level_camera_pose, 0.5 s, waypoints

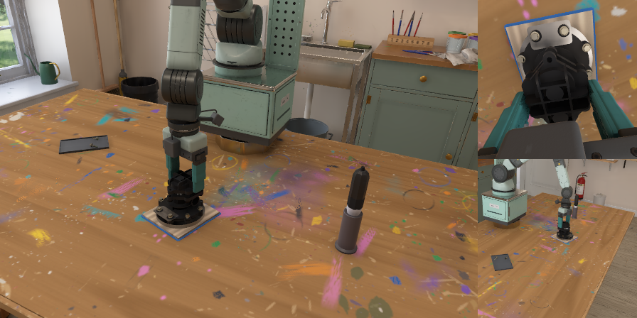R -108 452 745, 0 100 0, -76 0 64, 73. Camera 545, 2 47 88, 100 -3 0
R473613436500600500424500564073

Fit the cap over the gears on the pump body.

R473614436500600500423500564063
